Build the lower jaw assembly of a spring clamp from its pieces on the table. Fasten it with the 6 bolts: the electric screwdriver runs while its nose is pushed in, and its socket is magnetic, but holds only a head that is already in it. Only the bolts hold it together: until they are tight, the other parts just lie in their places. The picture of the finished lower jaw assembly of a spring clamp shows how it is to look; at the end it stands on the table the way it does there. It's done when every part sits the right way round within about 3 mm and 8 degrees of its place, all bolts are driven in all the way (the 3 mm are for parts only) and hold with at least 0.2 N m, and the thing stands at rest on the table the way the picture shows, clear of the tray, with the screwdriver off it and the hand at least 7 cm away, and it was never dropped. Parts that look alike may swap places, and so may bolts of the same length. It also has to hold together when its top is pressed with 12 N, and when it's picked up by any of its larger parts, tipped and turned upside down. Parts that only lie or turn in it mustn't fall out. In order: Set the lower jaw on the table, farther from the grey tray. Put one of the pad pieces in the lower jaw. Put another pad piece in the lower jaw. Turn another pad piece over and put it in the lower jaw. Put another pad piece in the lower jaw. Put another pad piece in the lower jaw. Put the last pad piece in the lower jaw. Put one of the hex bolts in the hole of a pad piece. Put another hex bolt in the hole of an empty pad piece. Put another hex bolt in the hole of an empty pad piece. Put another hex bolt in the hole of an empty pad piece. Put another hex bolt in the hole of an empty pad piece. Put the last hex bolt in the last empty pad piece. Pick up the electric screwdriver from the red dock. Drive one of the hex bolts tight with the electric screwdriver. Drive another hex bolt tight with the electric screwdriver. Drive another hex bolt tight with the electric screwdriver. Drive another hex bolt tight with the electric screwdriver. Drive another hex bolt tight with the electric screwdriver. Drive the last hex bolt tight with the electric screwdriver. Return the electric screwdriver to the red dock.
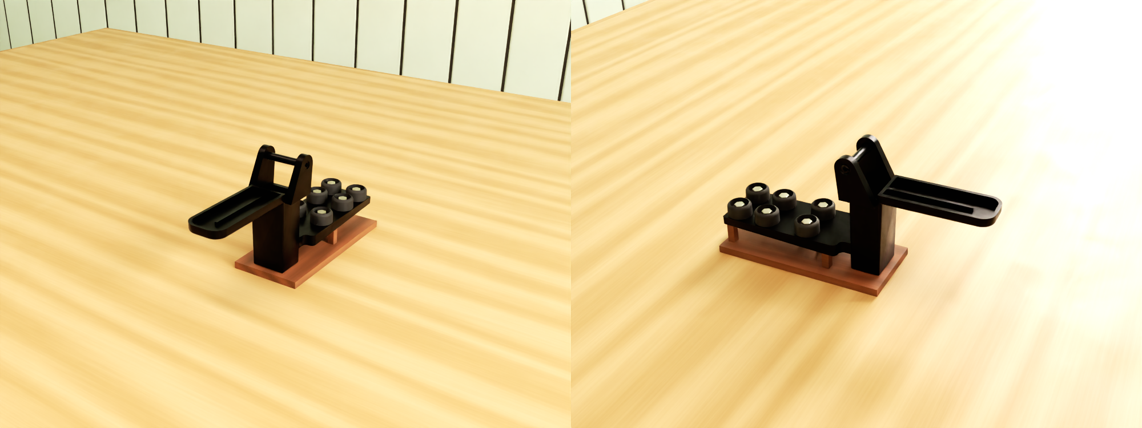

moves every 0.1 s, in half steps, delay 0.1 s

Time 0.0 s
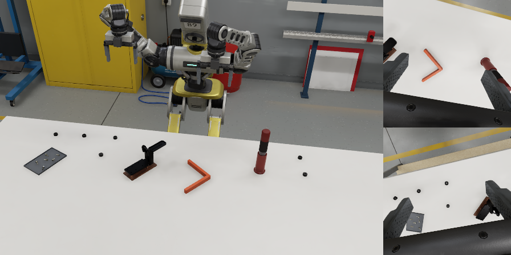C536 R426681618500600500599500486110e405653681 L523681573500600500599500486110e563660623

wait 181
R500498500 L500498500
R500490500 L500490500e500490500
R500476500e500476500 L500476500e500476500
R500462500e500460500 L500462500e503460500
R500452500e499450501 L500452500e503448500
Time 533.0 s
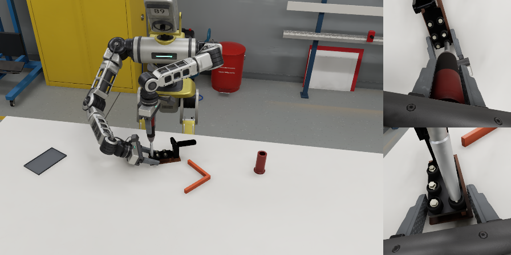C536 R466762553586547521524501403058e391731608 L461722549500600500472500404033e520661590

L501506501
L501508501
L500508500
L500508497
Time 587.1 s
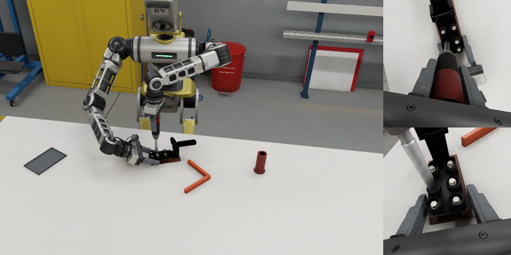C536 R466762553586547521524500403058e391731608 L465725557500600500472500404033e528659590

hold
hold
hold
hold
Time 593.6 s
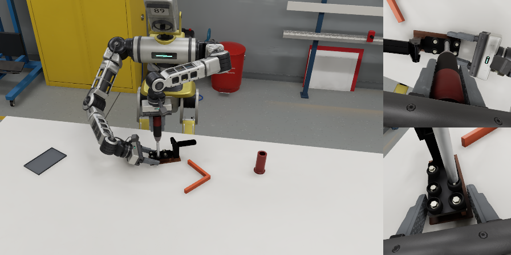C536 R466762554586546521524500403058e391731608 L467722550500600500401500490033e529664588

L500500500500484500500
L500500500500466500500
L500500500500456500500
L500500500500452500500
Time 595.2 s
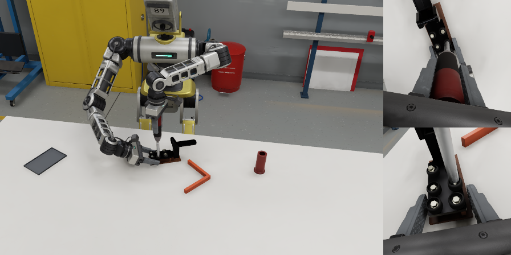C536 R466762554586546521524500403058e391731608 L468722550500600499469499405033e528659590

L497492500
L496496502500500500500
L496498502
hold
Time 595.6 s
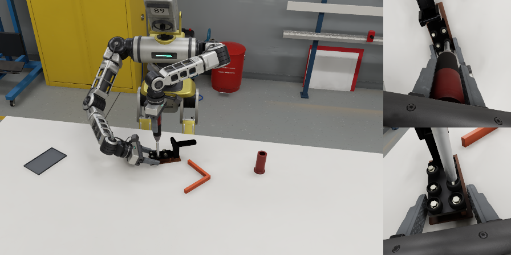C536 R466762554586546521524500403058e391731608 L467721550500600500472500404033e527659590

L497496503
hold
hold
hold
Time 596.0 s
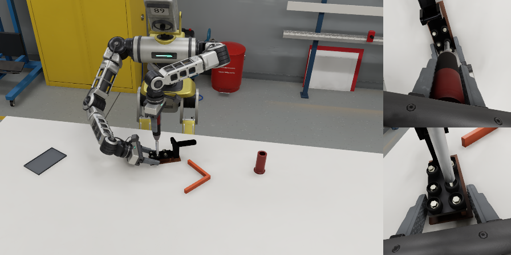C536 R466762554586546521524500403058e391730608 L467721551500600500472500404033e527659590

hold
hold
hold
hold
hold
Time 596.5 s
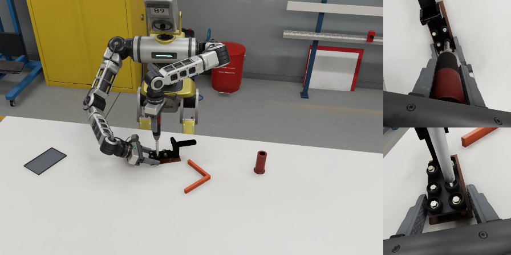C536 R466762554586546521524500403058e391730608 L467721551500600500472500404033e527659590

hold
hold
hold
hold
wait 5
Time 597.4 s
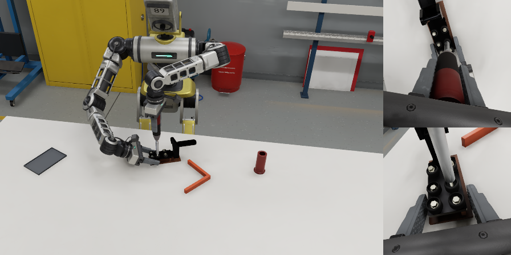C536 R466762554586546521524500403058e391730608 L467721551500600500472500404033e527659590

hold
hold
hold
hold
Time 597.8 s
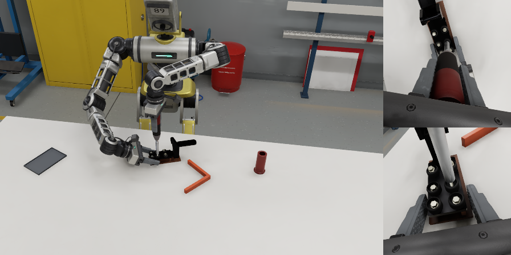C536 R466762554586546521524500403058e391730608 L467721551500600500472500404033e527659590

hold
hold
hold
hold
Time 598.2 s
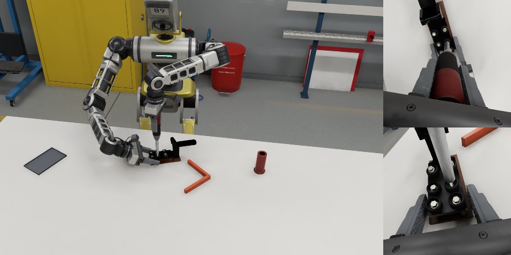C536 R466762554586546521524500403058e391730608 L467721551500600500472500404033e527659590

hold
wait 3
L501498499
L501500496
L501502496
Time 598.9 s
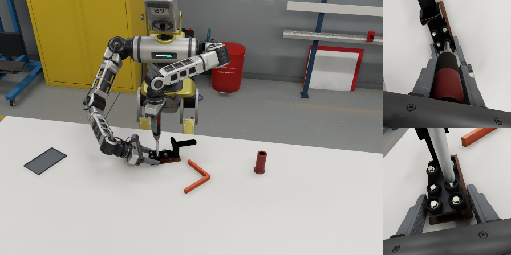C536 R466762554586546521524500403058e391730608 L467721551500600500471500404033e527659590

L501504499
L500506500
L500508500
L500508500
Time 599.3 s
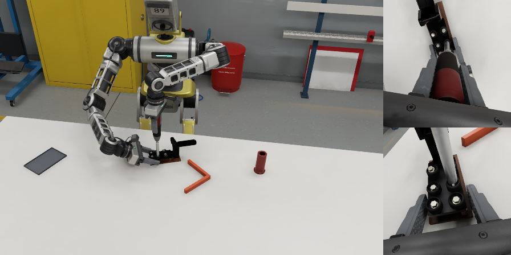C536 R466762554586546521524500403058e391730608 L467722550500600500472500404033e527659590

L501512501
hold
L501510499
L503510500
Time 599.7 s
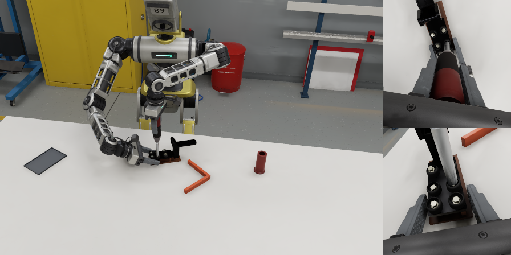C536 R466762554586546521524500403058e391730608 L467723551500600499472499404033e527660590

hold
hold
L500508503
L499508501
